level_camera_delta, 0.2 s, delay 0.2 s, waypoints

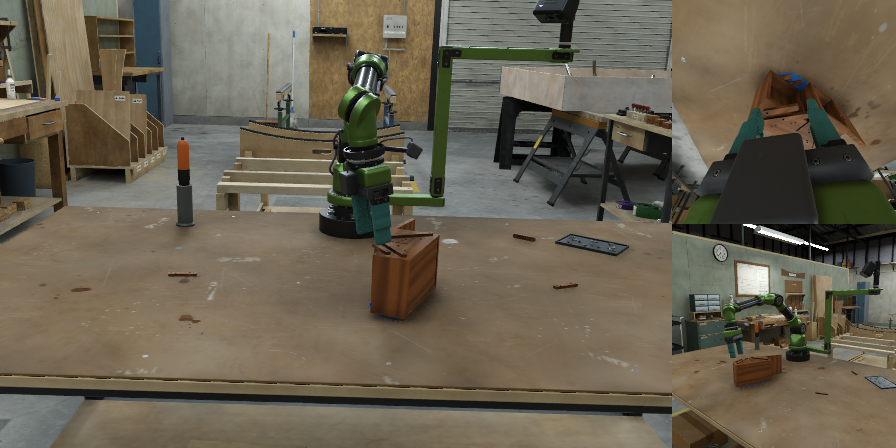R 74 324 1151, 15 99 6, -39 1 92, 63. Camera 473, 1 26 97, 100 -3 0

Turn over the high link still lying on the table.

R421517527497509509487
